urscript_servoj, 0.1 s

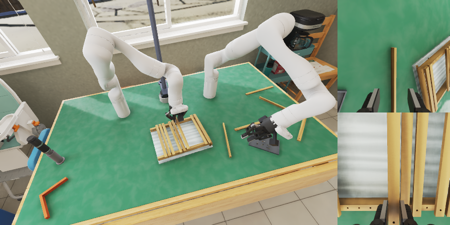R joints 20 45 -52 105 -139 -53 -86, 308 14 94, -5 0 -100, 7 -100 0, 15. L joints -12 51 12 79 -39 81 55, 543 329 111, -17 -59 -79, -22 -76 62, 40. Camera 908 -95 795, -69 8 -72, 21 97 -10
servoj([0.3484, 0.7801, -0.9072, 1.8340, -2.4329, -0.9247, -1.5066]) # right
rq_move(211) # right
servoj([-0.2093, 0.8838, 0.2158, 1.3839, -0.6795, 1.4137, 0.9651]) # left
rq_move(136) # left

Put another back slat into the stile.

servoj([0.3601, 0.7858, -0.8953, 1.8420, -2.4203, -0.9084, -1.5212]) # right
rq_move(255) # right
